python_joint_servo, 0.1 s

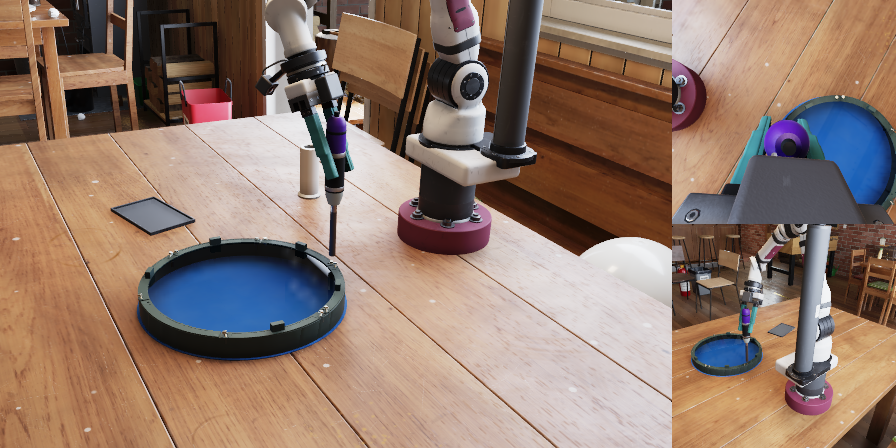R joints 2 10 120 4 75 -152, 270 80 199, -18 38 -91, 90 43 0, 30. Camera 787 1018 585, -44 -80 -41, -88 47 3
arm.servo_j([0.039, 0.179, 2.102, 0.063, 1.311, -2.660])
arm.gripper.move(0.030)

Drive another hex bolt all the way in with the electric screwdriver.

arm.servo_j([0.009, 0.145, 2.072, 0.040, 1.372, -2.628])
arm.gripper.move(0.000)
